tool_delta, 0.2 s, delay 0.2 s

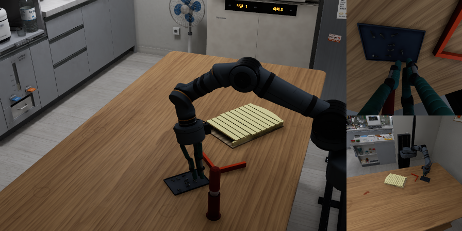R 74 900 1164, 18 97 -19, 27 13 95, 15. Base. Camera 945, -1 49 87, 100 2 0

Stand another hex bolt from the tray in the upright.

R510505506499500500498 B500500500
